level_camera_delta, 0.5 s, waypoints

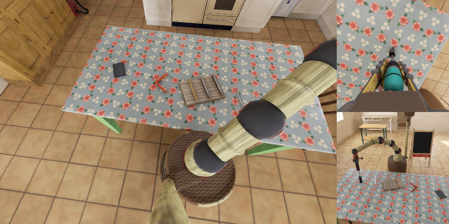R 761 600 508, 2 100 -2, 23 -2 -97, 34. Base. Camera 1633, 0 91 40, 100 0 0

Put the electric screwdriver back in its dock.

R500513501500500500466 B500500500
